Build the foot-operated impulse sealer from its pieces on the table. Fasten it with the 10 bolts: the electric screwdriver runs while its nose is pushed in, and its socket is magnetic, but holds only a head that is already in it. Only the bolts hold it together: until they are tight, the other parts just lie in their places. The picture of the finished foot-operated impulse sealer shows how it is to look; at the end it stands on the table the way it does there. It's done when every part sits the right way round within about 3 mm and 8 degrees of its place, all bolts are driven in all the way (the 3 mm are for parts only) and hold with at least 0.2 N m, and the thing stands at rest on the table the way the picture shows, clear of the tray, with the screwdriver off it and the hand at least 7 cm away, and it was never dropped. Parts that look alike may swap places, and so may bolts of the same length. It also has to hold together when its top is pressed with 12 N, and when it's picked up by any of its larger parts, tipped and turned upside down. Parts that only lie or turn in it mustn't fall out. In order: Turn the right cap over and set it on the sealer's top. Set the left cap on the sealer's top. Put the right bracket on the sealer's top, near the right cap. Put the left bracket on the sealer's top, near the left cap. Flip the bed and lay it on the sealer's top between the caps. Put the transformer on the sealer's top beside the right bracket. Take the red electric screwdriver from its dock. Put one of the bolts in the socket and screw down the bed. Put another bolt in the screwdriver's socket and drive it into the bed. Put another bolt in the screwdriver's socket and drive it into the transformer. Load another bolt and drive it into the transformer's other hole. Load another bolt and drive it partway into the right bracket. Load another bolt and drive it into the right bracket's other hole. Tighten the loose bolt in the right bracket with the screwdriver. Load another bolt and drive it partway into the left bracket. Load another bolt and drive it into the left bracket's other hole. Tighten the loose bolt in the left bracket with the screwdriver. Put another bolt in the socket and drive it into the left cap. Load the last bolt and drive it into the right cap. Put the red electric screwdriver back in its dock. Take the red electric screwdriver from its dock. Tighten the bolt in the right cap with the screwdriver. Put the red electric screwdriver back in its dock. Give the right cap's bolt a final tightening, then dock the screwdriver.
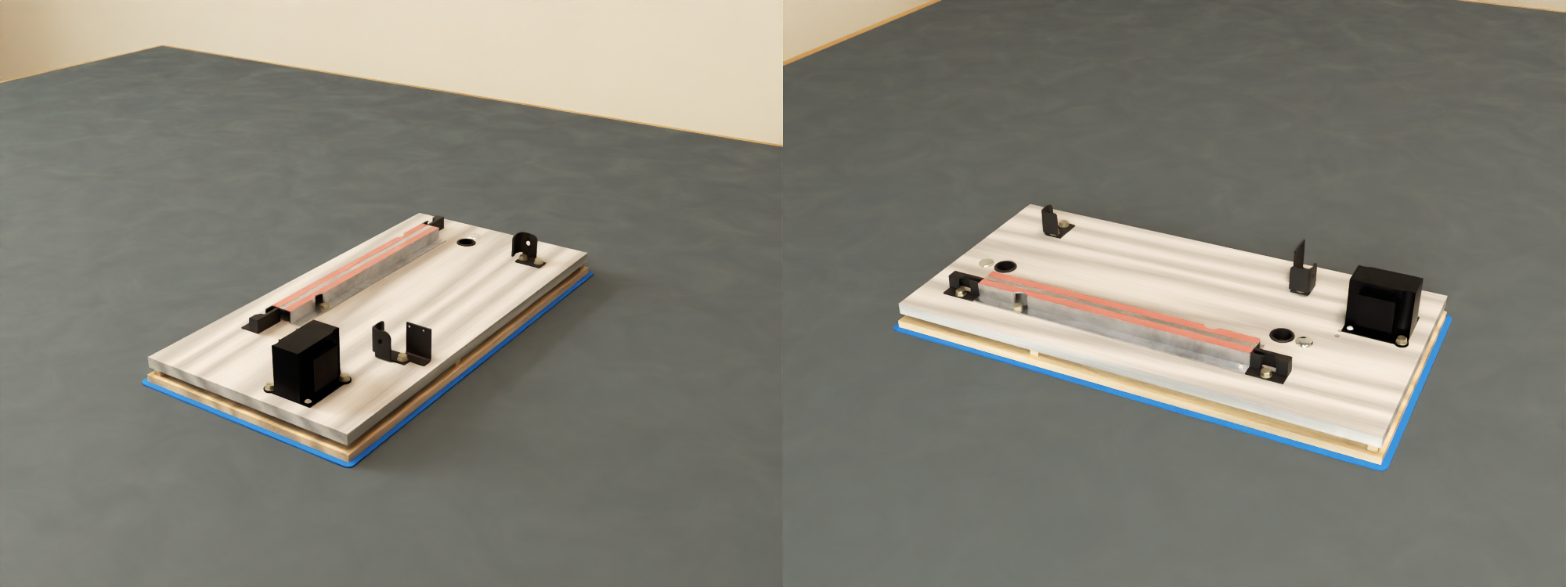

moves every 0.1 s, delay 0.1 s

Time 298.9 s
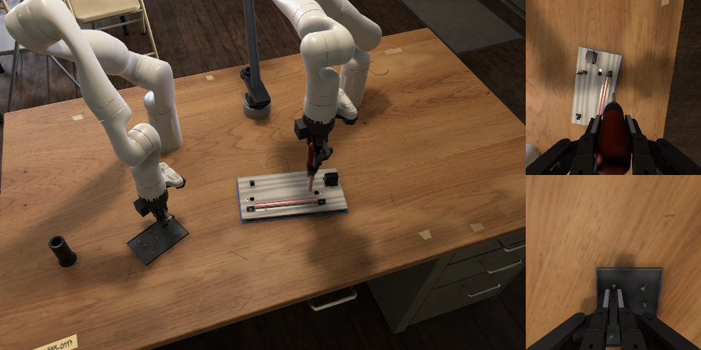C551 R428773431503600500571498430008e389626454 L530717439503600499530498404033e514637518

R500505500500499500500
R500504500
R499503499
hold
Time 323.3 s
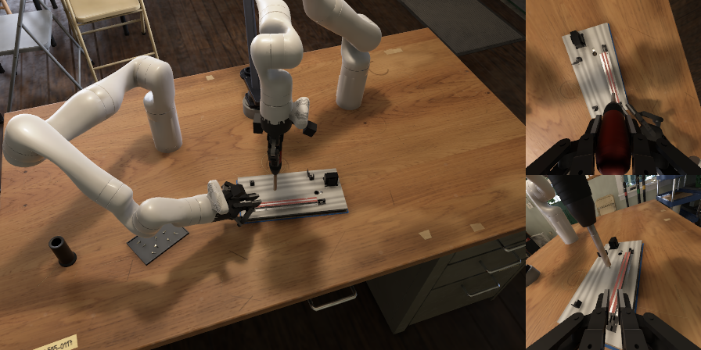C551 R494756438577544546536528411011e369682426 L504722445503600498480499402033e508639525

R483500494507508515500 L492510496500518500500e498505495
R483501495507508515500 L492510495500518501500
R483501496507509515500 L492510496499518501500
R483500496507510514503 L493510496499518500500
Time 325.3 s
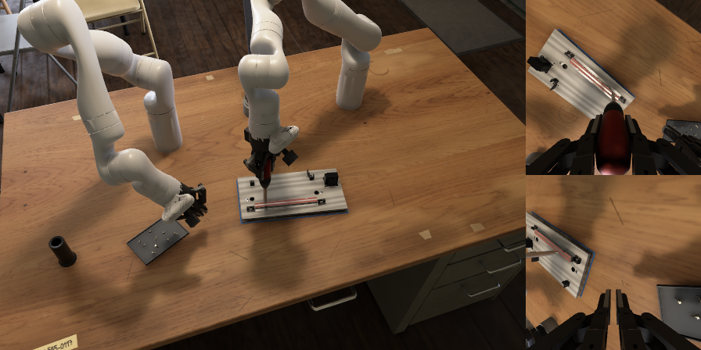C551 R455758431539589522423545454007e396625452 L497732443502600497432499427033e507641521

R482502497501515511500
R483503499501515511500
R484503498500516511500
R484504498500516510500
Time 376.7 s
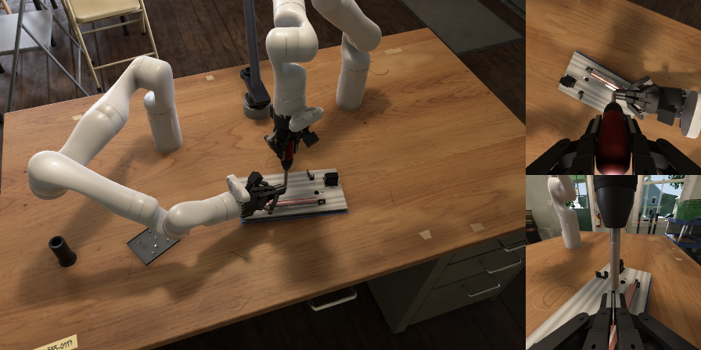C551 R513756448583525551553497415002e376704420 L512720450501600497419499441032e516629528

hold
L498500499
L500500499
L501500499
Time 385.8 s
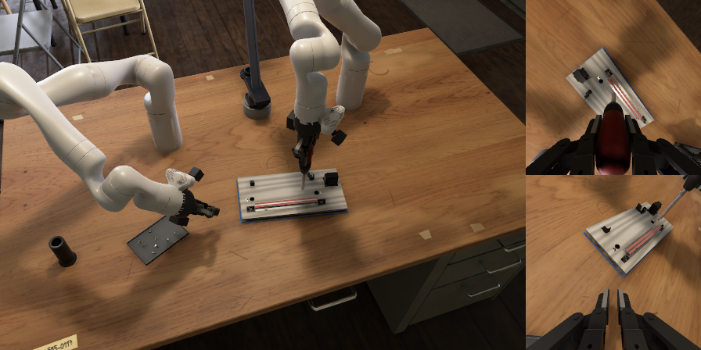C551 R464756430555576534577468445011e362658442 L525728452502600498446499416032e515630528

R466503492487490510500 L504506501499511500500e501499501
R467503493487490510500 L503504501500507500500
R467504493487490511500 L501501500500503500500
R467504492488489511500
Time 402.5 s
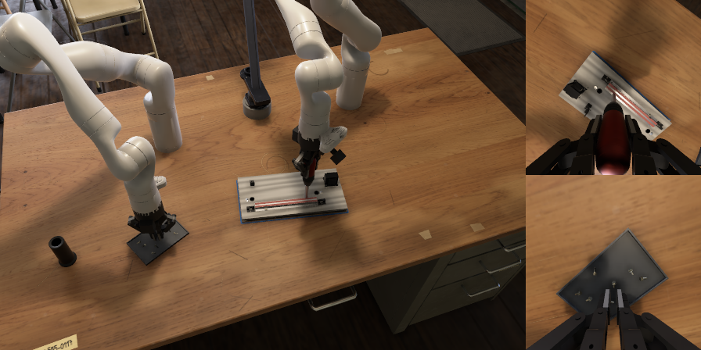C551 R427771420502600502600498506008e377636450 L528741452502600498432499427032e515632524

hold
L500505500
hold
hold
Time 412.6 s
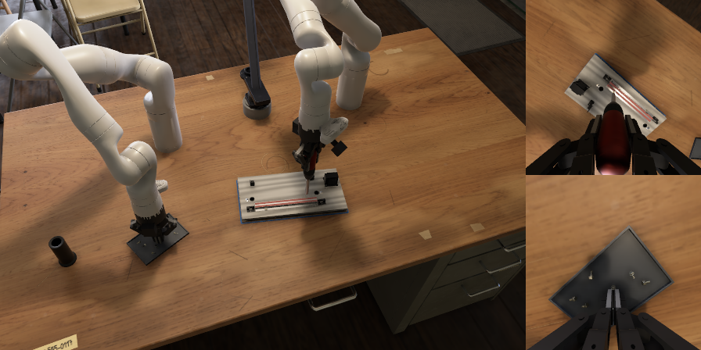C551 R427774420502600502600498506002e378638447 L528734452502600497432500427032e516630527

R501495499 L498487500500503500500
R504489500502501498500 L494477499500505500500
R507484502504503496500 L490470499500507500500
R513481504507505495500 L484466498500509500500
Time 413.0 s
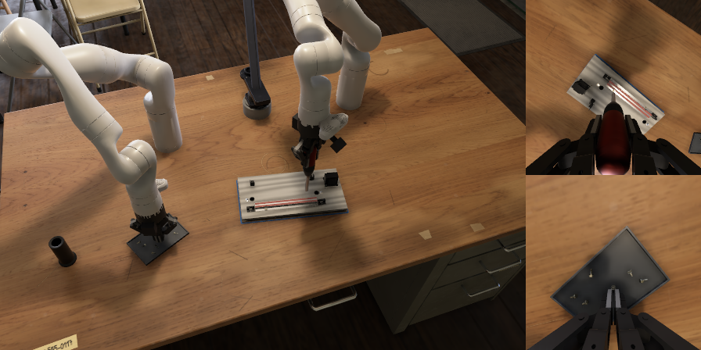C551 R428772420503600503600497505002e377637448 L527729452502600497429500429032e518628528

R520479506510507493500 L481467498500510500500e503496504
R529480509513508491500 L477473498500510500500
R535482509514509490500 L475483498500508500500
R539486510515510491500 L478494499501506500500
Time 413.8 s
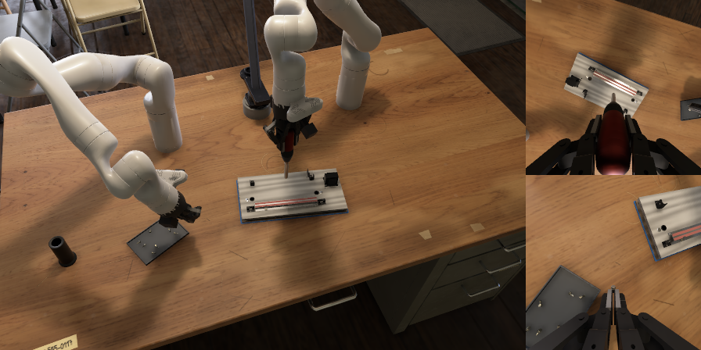C551 R453758426529590532595477477002e373647442 L511714452502600497416500446032e518627530

R542496512516508492500e505533476
R542498513517508493500 L500500500500500500500
R541499513517508493500 L500499500
R540499514517508494500
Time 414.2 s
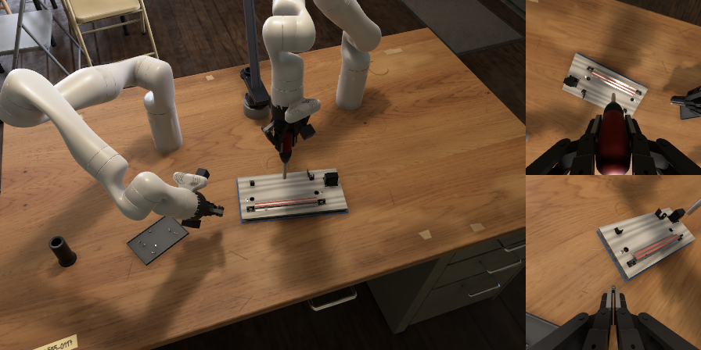C551 R471756431544577547588475460002e376659432 L511715452502600497415500447032e518627530

R539499514517507494500
R540499514518507494500
R541499514518506494500
R540499514518506495500
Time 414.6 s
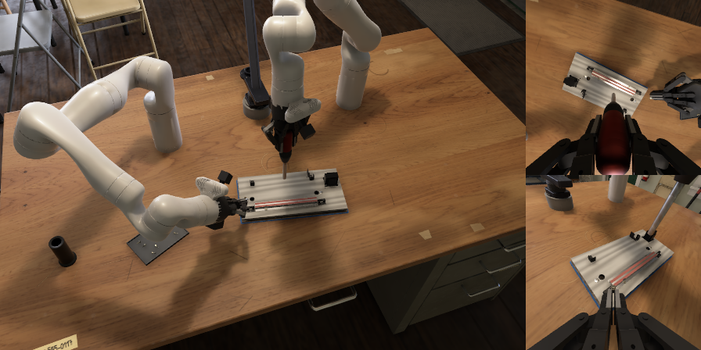C551 R488755436555558559581480445002e381674423 L511715452502600497415500447032e518627530

R539500516517505495500
R535500516516505495500
R531500515515504496500
R524500512512503497500
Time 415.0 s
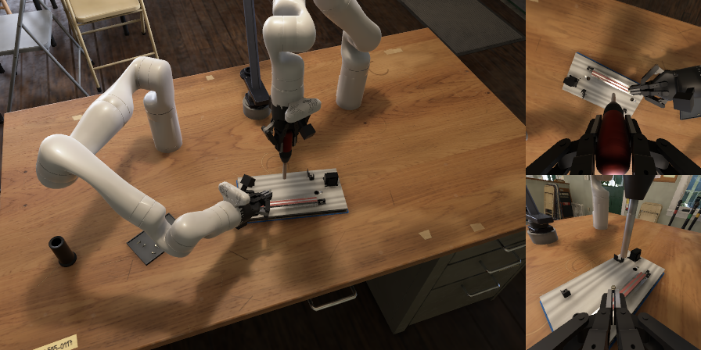C551 R505755443563538568576489435002e388690416 L511715452502600497415500447032e518627530

R518501510509502498500
R511501507506502499500
R507501505504501499500
hold
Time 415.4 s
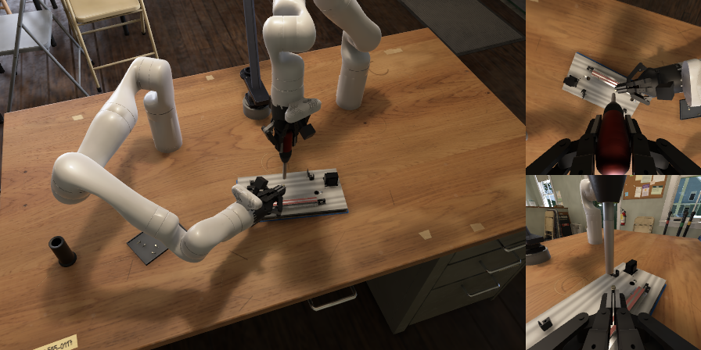C551 R513755447567526570573497432002e392700414 L511715452502600497415500447032e518627530

hold
hold
hold
hold
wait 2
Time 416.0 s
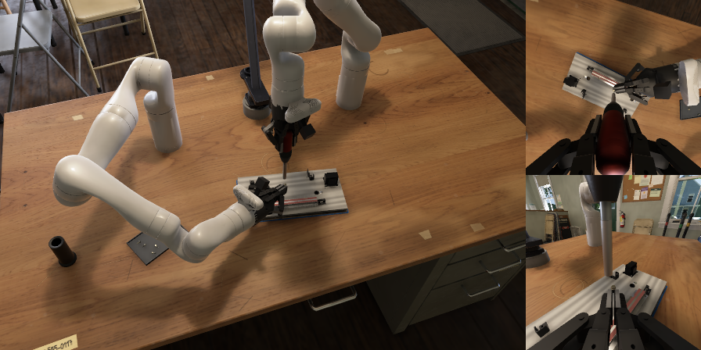C551 R514755447567524570573497431002e393701413 L511715452502600497415500447032e518627530

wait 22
L501502499
L502505497
L503508497
L502508497
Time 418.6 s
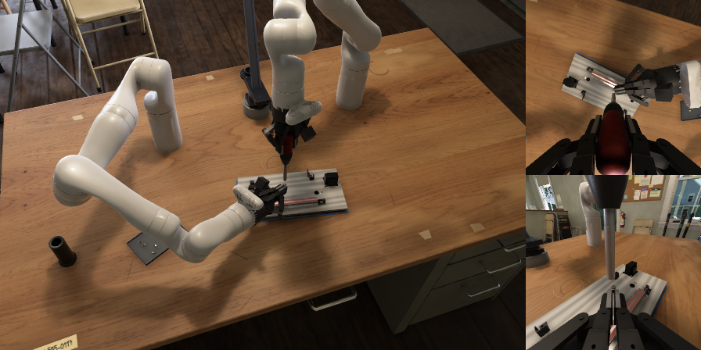C551 R514755447567524570573497431002e393701413 L511716451502600497415500447032e517628529

L501507498
L501504499
L500502500
L500501499
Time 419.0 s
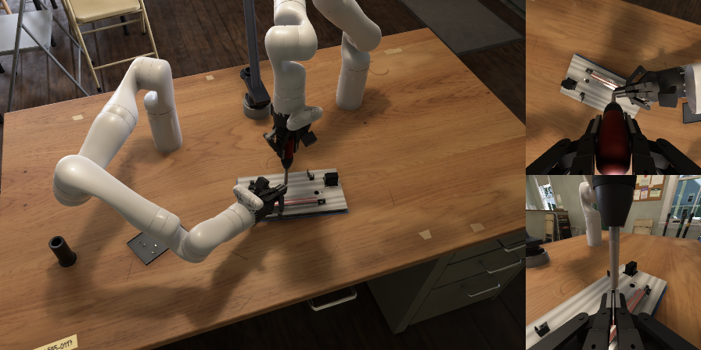C551 R514755447567524570573497431002e393701413 L512719450502600497415500447032e517628528

L500500500
L501500501
L500500502
L498499502
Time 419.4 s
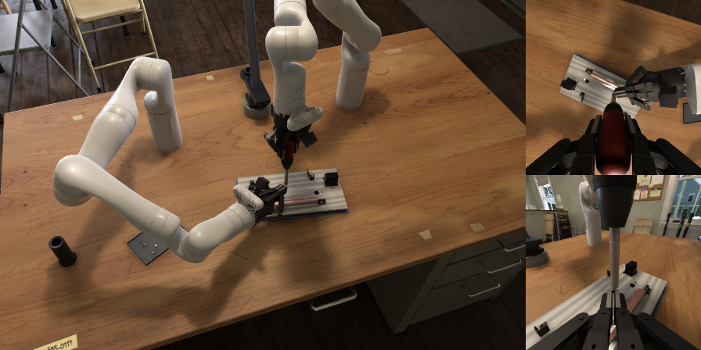C551 R514755447567525570573497431002e393701413 L512719450501600497415500447032e517628528

R500499500 L498499500
L499499498
L501500498
hold
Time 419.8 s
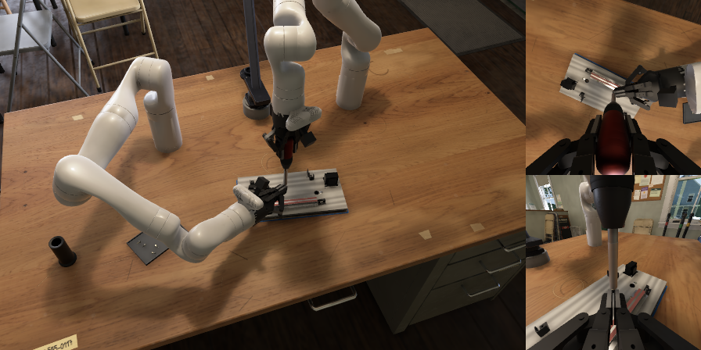C551 R514755447567525570573497431002e393701413 L512719450502600497415500447032e517629528

L502499500
hold
L501499501500496500500
L499500501500491500500e493505501
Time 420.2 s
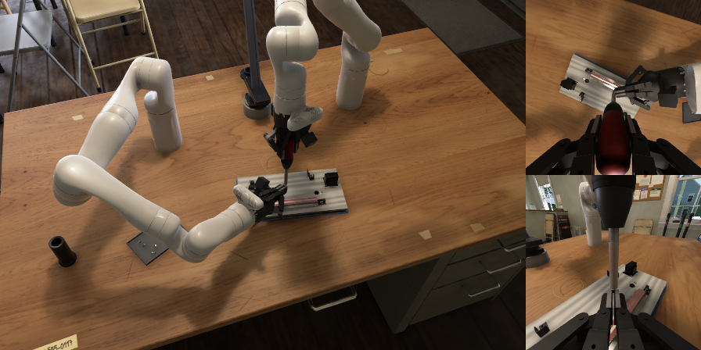C551 R514755447567524570573497431002e393701413 L512719450501600497416499446032e517628528

L499500500500486499500
L499500500500483499500
L500500499500481500500
L501500499500480500500
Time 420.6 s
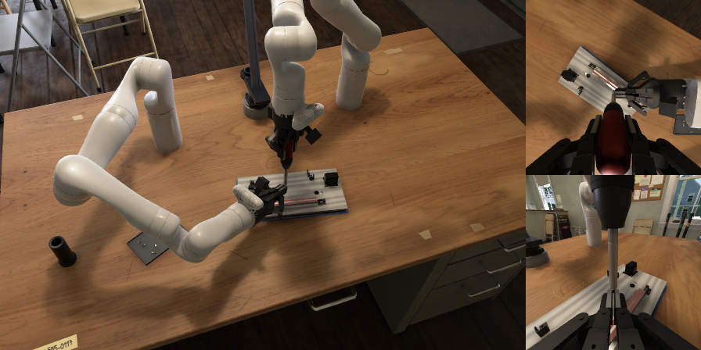C551 R514755447567525570573497431002e393701413 L512719450502600497429499429032e514630528

L500500499500481500500
L500500500500481500500
L500500500500481500500
L500500500500481499500
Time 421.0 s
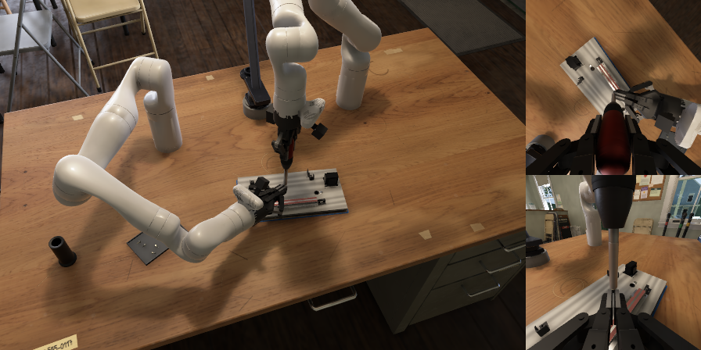C551 R514755447567525570573497431002e393701413 L512720449502600498453499412032e513632528

L500500500500481500500e491508500
L500500500499481500500
L499500500499481499500
L499500500500481499500
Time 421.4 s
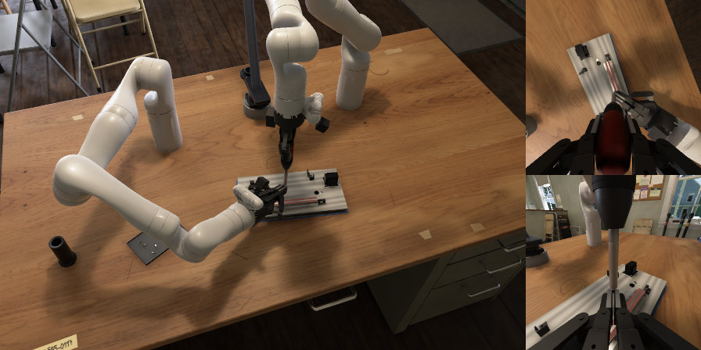C551 R514755447567525570573497431002e392701413 L512720448503600499480499402032e510635528

L500500500500482500500
L501500499500482501500
L500499499500481500500
L500499500500481500500
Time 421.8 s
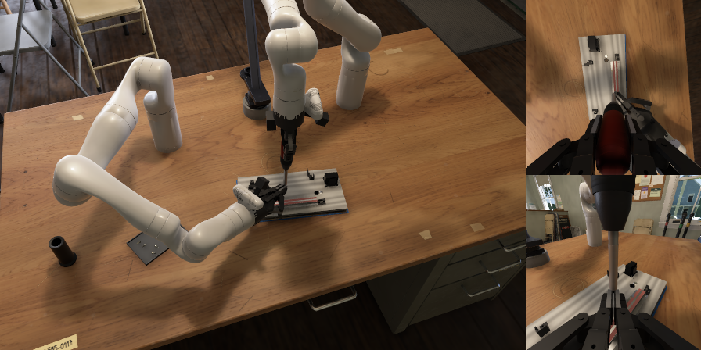C551 R514755447567524570573497431002e393701413 L513720447503600500508500400032e508637527

L500499500499481500500
L500499500499482500500
L500499499500492500500
L500500499500503500500
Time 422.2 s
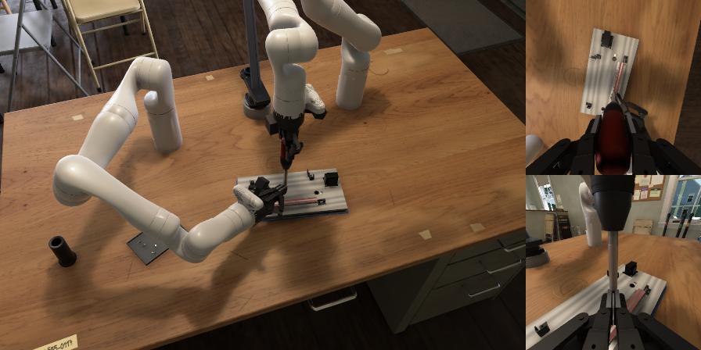C551 R514755447567524570573497431002e393701413 L513720447504600500534499406032e506639527

hold
L501499500499502500500
Le497502502
hold
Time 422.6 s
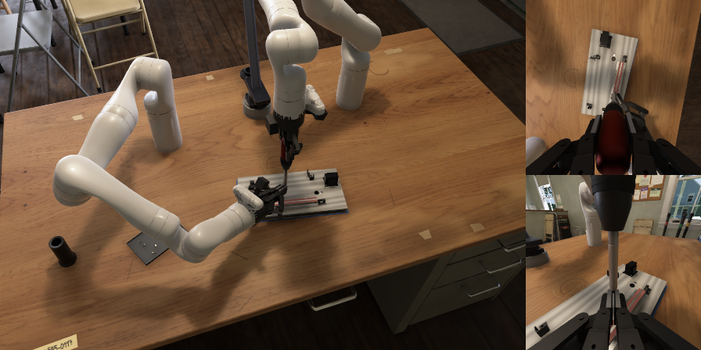C551 R514755447567524570573497431002e393701413 L513720447503600500529499404032e506639527

hold
hold
hold
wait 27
R500500500500500500514
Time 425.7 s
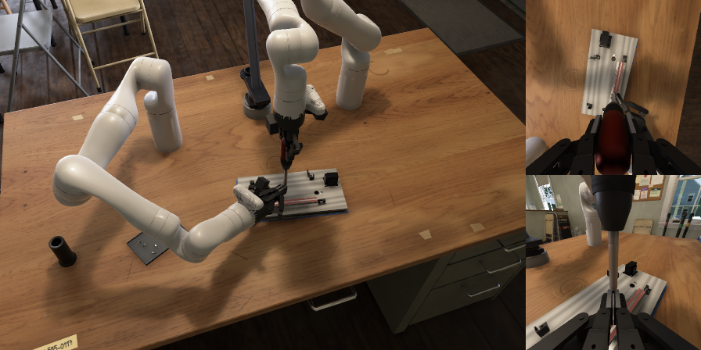C551 R514755447567524570573497431002e393701413 L513720447503600500529499404032e506640527

R500500501500500500505
hold
hold
hold
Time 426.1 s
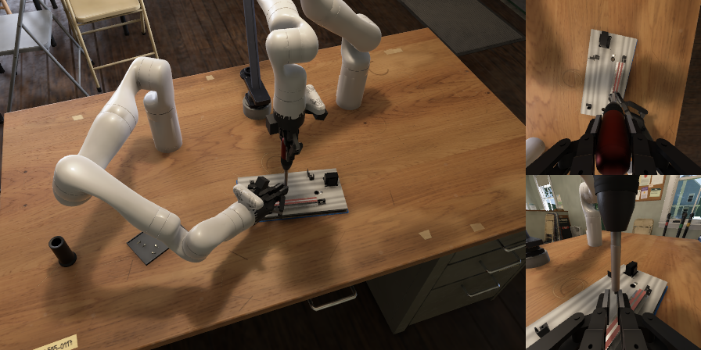C551 R514755448567524570573497431011e393701413 L514720447504600500529499404032e506640527

R500500499
hold
R497501497 L500497501
R493501493 L501494501500502500500
R487501486499500501500 L504490502500505500500
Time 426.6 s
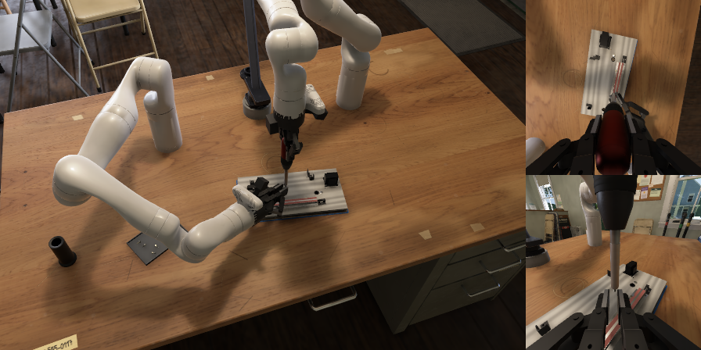C551 R513755447567525570573497431011e392701413 L514719447504600500529499404032e506640527

R481501480498500502500 L508487503500508500500
R474500476496500504500 L515487506500512500500
R468500476494500507500 L521488509500515500500
R464499477491501511500 L525494511500517500500
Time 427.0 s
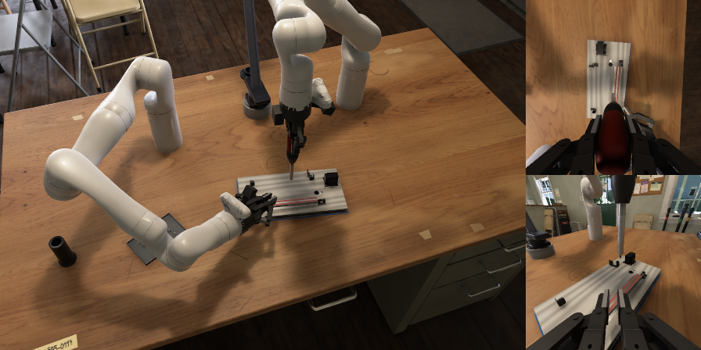C551 R504755438566530569573498431011e388698415 L518715449504600499515499401032e509635529

R461501479489501513500 L526498512500519500500
R457501482488501514500 L528503513500519500500
R455501484488501515500 L529505512500519500500e513486508
R454501485487502515500 L528507511500519500500
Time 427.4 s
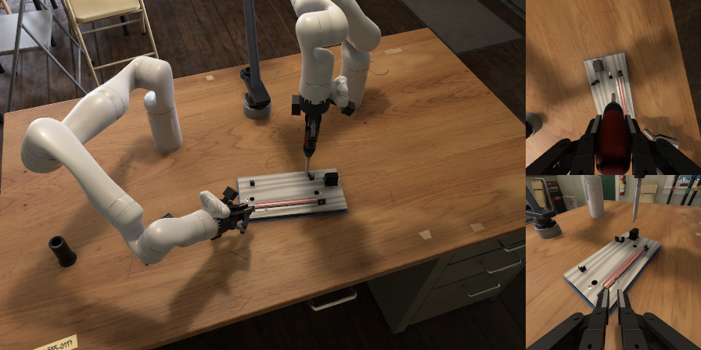C551 R486756430559553561571500430011e382680420 L529715455503600499487499401032e516627533

R455502488487501515500 L527508512500519499500
R454502488487502515500 L527510512500519499500
R453502488487502514500 L525513512500519500500
R452503488487502514500 L524515510500518500500
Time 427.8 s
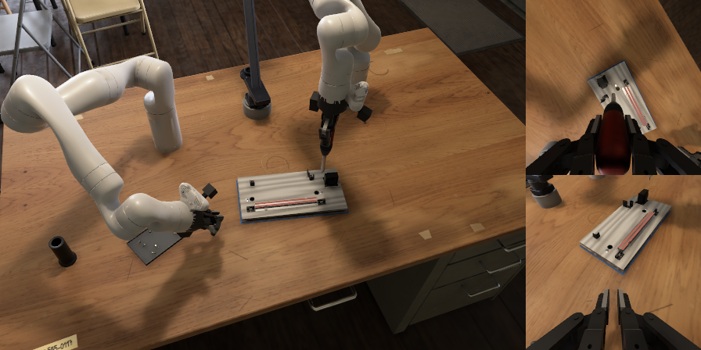C551 R466757424547575547569503427011e378659430 L540720460503600498459500409032e522622535

R454503490487502514500 L522516509500517500500
R454504490487502515500 L519515508500515499500
R454505491486503514500 L514513506499513499500
R456506491486503514500 L509510504499509500500
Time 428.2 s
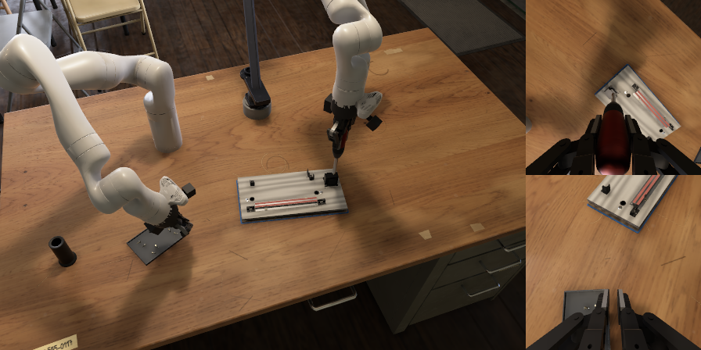C551 R446759420531590530566503425011e377643442 L549727465502600498438500422032e529618535

R456508492486503513500 L505507502500506500500e501500498
R459510493487502512500 L503503501
R463512495488502511500
R473512496490502510500 L501499500500500500500
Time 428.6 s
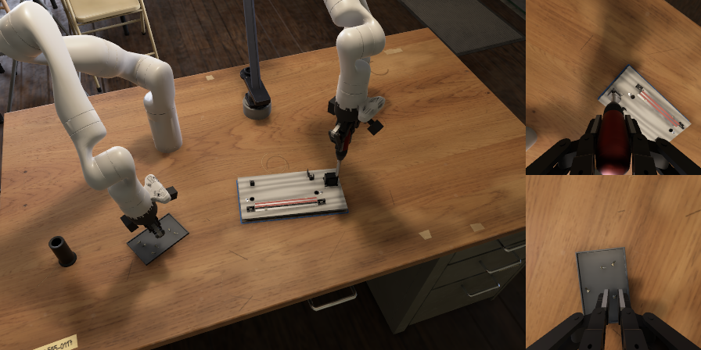C551 R427763417514598511562500422011e380631453 L551729466502600497432500427032e530617535

R480512497492502508500
R488510498494501505500
R493507499496501503500
R498504500498500502500
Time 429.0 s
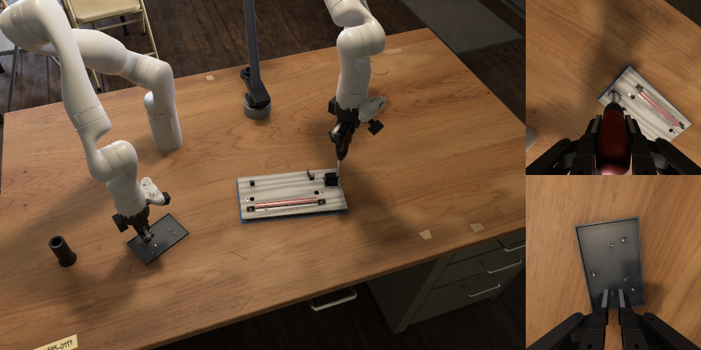C551 R419768416505600501560498420011e386627455 L551729466502600497432500427032e530617535

hold
R500500500
hold
hold
hold
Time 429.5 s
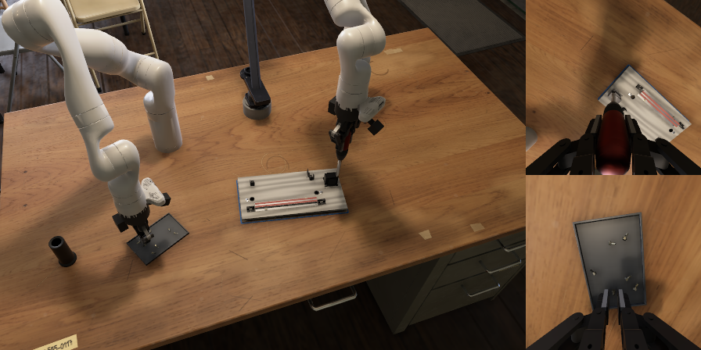C551 R418768416503600500560498420011e387626455 L551729466502600497432500427032e530617535

hold
hold
hold
hold
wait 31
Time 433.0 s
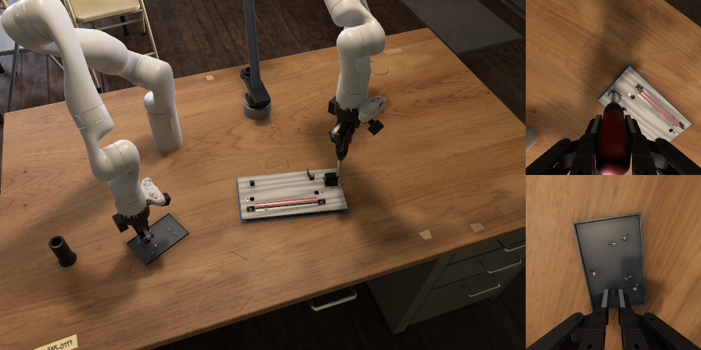C551 R418768416503600500560498420011e387626455 L551729466502600497432500427032e530617535

hold
hold
hold
hold
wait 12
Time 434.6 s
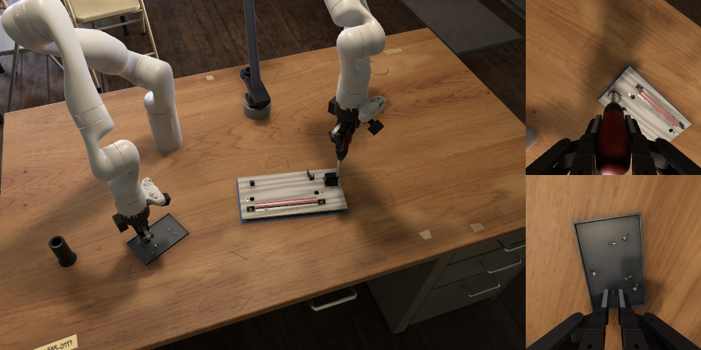C551 R418768416503600500560498420011e387626455 L551729466502600497432500427032e530617535

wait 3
R500502500 L501501499
R501503500500499500500 L502504497
R501506500 L503508497
R501507500500498500500 L503509497
R500509500 L502509499
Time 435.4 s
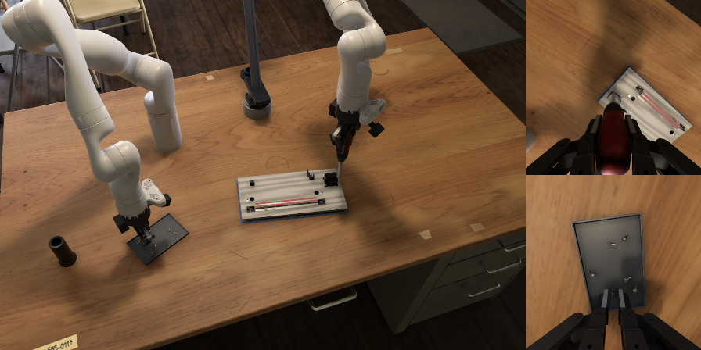C551 R419770416503600500561498421011e387627454 L552731465502600498432500427032e530618533

R500508500 L500508500
R499507500 L499508501
R500504500 L499507501
L500506501
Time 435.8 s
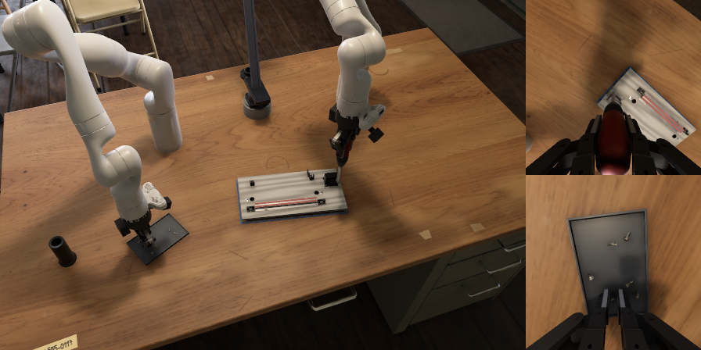C551 R419773416503600500562498422011e387629451 L552735464502600497432500427032e529619531

L500504501
L500503500
R500500500500500500489 L499502499
L500501500
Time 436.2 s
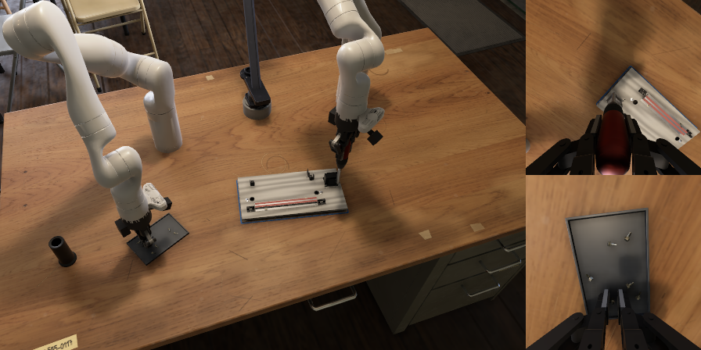C551 R419774416503600500562498422011e388629451 L552738465502600497432500427032e528620530

L501500501
hold
L499500501
L498500500
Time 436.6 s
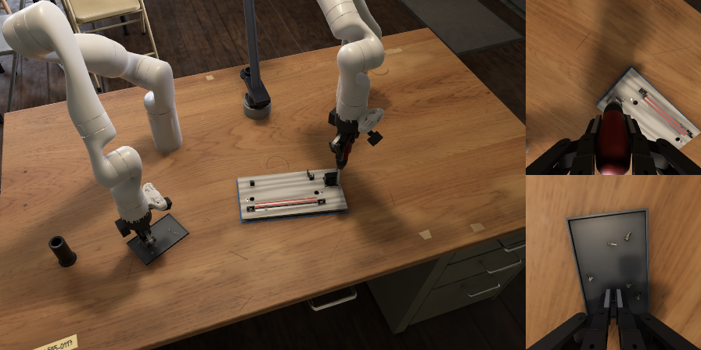C551 R419774416503600500562498422006e388629451 L553739465502600497432499427032e529620530

L498499499
L500499498
L502499498
L502499500
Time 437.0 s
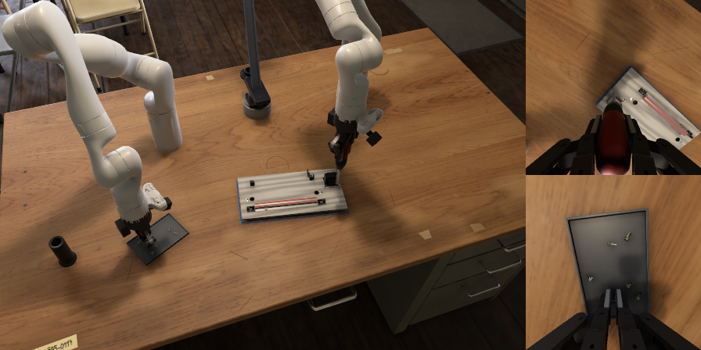C551 R419774416503600500562498422006e388629451 L552739465502600498432500427032e528620530

L502499501
L500499501
L499499500
hold
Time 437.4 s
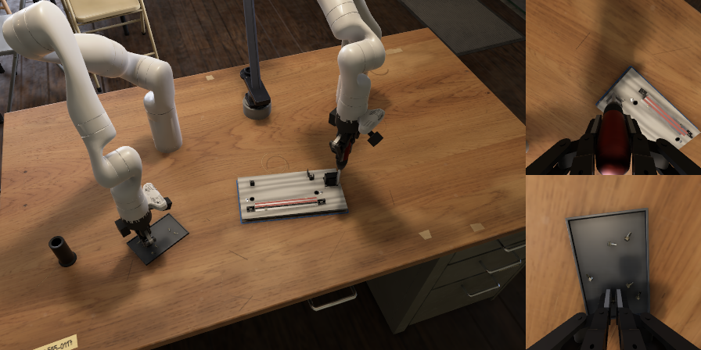C551 R419774416503600500562498422006e388629451 L553739465502600497432499427032e529620530

L499500499
hold
L500500500
L501500500
